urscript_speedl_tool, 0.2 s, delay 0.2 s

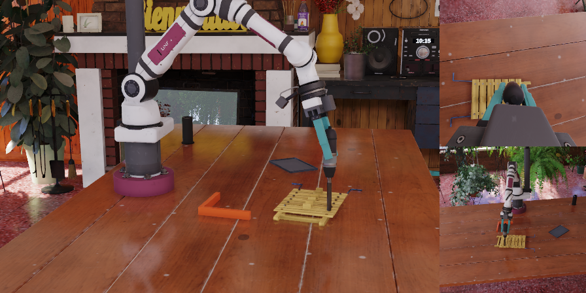R 262 360 1451, 27 94 -23, -46 -8 -89, 33. Camera 514, 0 23 97, 100 1 0

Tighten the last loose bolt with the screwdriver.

speedl(in_tool([-0.026, -0.055, -0.008, -0.34, 0.18, -0.10]), a=5)
rq_move(252)
